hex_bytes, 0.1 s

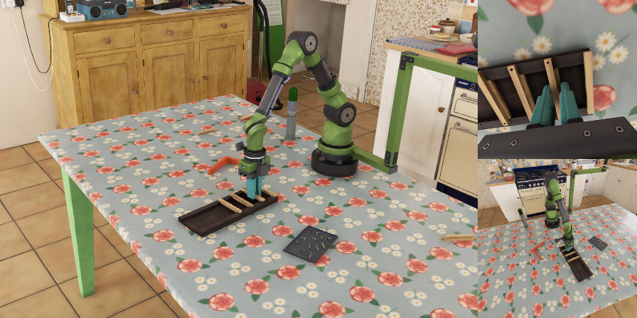R 63 789 1392, 2 100 -3, 74 1 67, 14. Camera 814, 1 43 90, 100 -2 0

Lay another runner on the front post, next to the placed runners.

80180181381880D803E68
